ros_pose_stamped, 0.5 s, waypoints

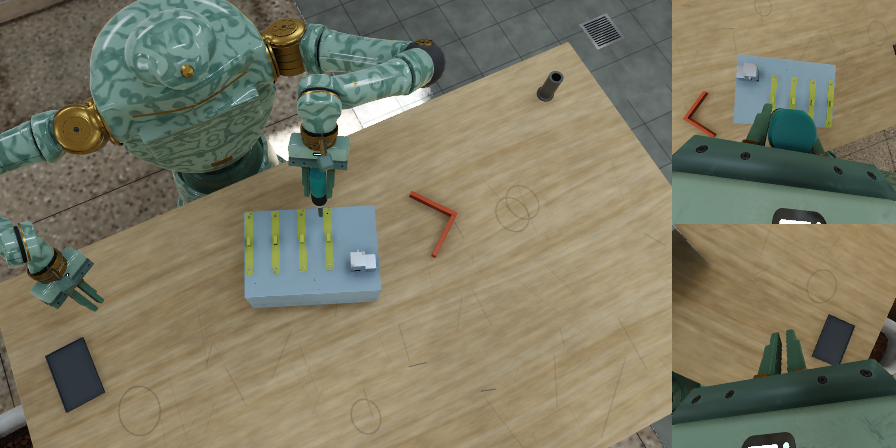R 446 -363 213, 47 16 -87, 60 -78 18, 9. L 466 154 342, 41 -23 -88, -50 -87 0, 33. Base. Camera 863 8 1384, -29 13 -95, 43 90 0
right_pose: {position: {x: 0.4461, y: -0.3630, z: 0.2130}, orientation: {x: 0.907, y: 0.333, z: 0.256, w: 0.005}}
right_gripper: {position: 0.0089}
left_pose: {position: {x: 0.4664, y: 0.1535, z: 0.3417}, orientation: {x: 0.937, y: -0.253, z: 0.233, w: 0.061}}
left_gripper: {position: 0.0334}
base: {forward: 0.0000, left: 0.0000, turn_left: 0.000}

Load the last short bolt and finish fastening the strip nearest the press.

right_pose: {position: {x: 0.4451, y: -0.3656, z: 0.2128}, orientation: {x: 0.909, y: 0.333, z: 0.251, w: 0.009}}
right_gripper: {position: 0.0094}
left_pose: {position: {x: 0.4548, y: 0.1730, z: 0.3213}, orientation: {x: 0.938, y: -0.253, z: 0.231, w: 0.059}}
left_gripper: {position: 0.0005}
base: {forward: -0.0002, left: 0.0000, turn_left: 0.000}
